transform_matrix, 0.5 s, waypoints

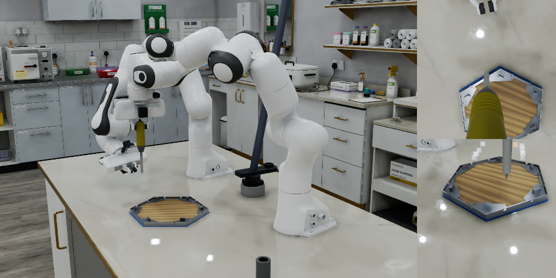R 422 -287 96, -19 89 -41, 98 17 -8, 9. L 424 -156 309, 1 -3 -100, -100 4 -1, 34. Camera 1062 1658 707, -45 -86 -23, -89 46 -2
right matrix: -0.002 0.982 -0.188 0.422 0.422 0.171 0.891 -0.287 0.907 -0.077 -0.414 0.096; gripper: 0.009
left matrix: -0.041 -0.999 0.011 0.424 -0.999 0.040 -0.027 -0.156 0.027 -0.012 -1.000 0.309; gripper: 0.034

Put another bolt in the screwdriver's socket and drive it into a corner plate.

right matrix: 0.168 0.978 -0.122 0.390 0.832 -0.074 0.550 -0.456 0.529 -0.194 -0.826 0.079; gripper: 0.010
left matrix: -0.042 -0.999 0.000 0.421 -0.999 0.042 -0.022 0.002 0.022 -0.001 -1.000 0.275; gripper: 0.027
